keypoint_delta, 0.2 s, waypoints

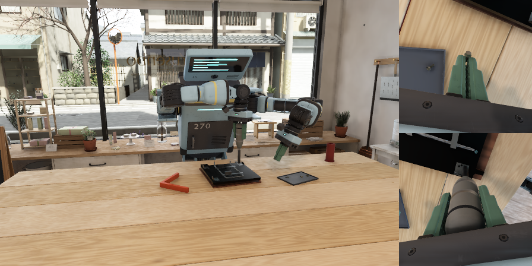R 187 277 1222, 0 100 0, -69 0 73, 37. L 342 355 1120, -42 91 0, -32 -15 94, 3. Base. Camera 1201, 0 21 98, 100 1 0

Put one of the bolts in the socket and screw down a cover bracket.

R499502500496500509509500494 L481508504447463498439463505 B500500500
